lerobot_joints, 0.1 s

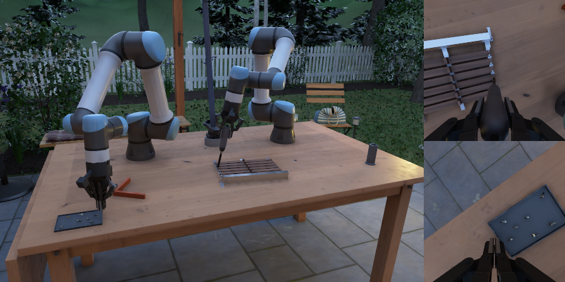R joints -33 22 111 140 88 2, 621 -616 64, 13 -3 -99, -58 -82 -5, 2. L joints 40 9 107 121 79 21, 358 -65 182, -5 -19 -98, -33 -93 20, 34. Camera 1639 -569 612, -90 31 -32, 32 95 1
{"right_j1.pos": -33.3, "right_j2.pos": 22.0, "right_j3.pos": 111.0, "right_j4.pos": 140.2, "right_j5.pos": 88.0, "right_j6.pos": 2.3, "right_grip.pos": 2, "left_j1.pos": 40.2, "left_j2.pos": 9.2, "left_j3.pos": 107.0, "left_j4.pos": 121.4, "left_j5.pos": 79.4, "left_j6.pos": 21.3, "left_grip.pos": 40}

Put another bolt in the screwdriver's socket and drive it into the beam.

{"right_j1.pos": -29.7, "right_j2.pos": 22.0, "right_j3.pos": 107.8, "right_j4.pos": 126.9, "right_j5.pos": 87.8, "right_j6.pos": 5.2, "right_grip.pos": 0, "left_j1.pos": 36.4, "left_j2.pos": 7.5, "left_j3.pos": 110.6, "left_j4.pos": 124.0, "left_j5.pos": 74.3, "left_j6.pos": 17.9, "left_grip.pos": 29}
